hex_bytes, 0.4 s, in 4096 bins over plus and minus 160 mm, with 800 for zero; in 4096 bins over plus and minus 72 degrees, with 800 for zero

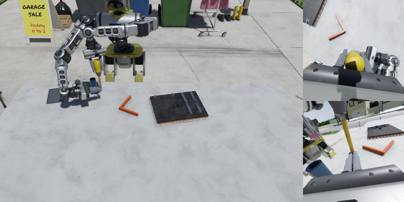R -320 883 1109, 90 16 41, 42 0 -91, 2. L -306 735 1106, 16 93 -33, -91 0 -42, 37. Base. Camera 978, 0 66 75, 100 0 0

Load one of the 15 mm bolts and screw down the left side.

7FD7FB8038047FF7FCDF6800800800800800800BFF800800800
